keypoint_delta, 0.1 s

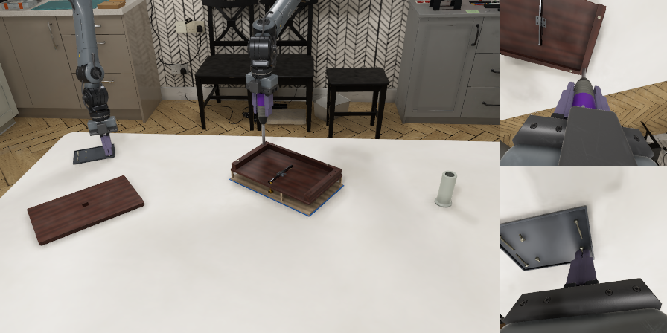R -558 792 1373, 6 97 -22, 96 0 28, 2. L 13 617 1300, 0 100 1, -81 -1 58, 35. Base. Camera 812, -3 54 84, 100 5 0

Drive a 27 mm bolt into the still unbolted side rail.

R501490499505500503496500500 L499505501509500493493500505
